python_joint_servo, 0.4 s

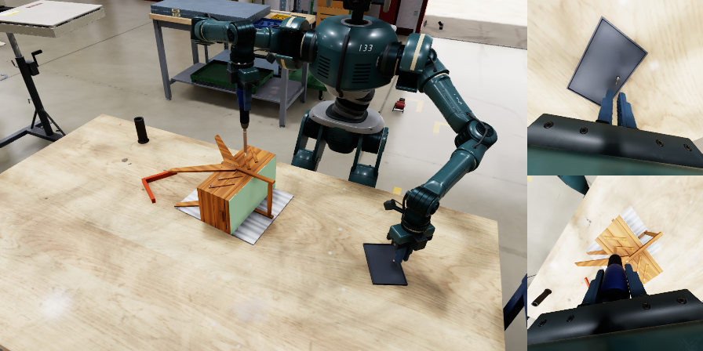R joints 107 50 -87 106 -74 102 -88, 425 -216 353, -1 1 -100, 57 82 0, 35. L joints 59 45 -69 70 -109 81 -113, 532 337 52, 0 0 -100, -70 71 0, 9. Torso joints 411. Base. Camera 1315 269 860, -72 -34 -61, -43 90 1
right.servo_j([1.876, 0.873, -1.520, 1.845, -1.290, 1.785, -1.529])
right.gripper.move(0.035)
left.servo_j([1.036, 0.782, -1.211, 1.224, -1.906, 1.415, -1.965])
left.gripper.move(0.009)
torso.move(0.411)
base.move(0.000, 0.000, 0.000)

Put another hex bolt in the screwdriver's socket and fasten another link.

right.servo_j([1.874, 0.868, -1.522, 1.845, -1.298, 1.786, -1.535])
right.gripper.move(0.001)
left.gripper.move(0.010)
